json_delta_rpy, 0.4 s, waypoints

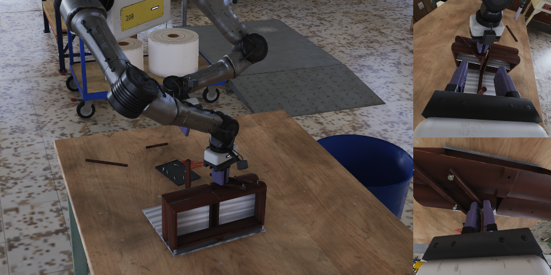R 458 -109 179, 0 0 -100, -18 -98 0, 10. L 312 -29 273, 83 -43 -36, -46 -89 0, 54. Base. Camera 1321 -1507 1174, -49 74 -46, 83 56 2

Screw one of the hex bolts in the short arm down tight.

{"right": {"position": {"x": 0.1, "y": -0.5, "z": 0.1}, "rotation": {"roll": -0.1, "pitch": -0.2, "yaw": 55.5}, "grip": 0.00}, "left": {"position": {"x": 0.1, "y": -0.2, "z": 0.1}}}
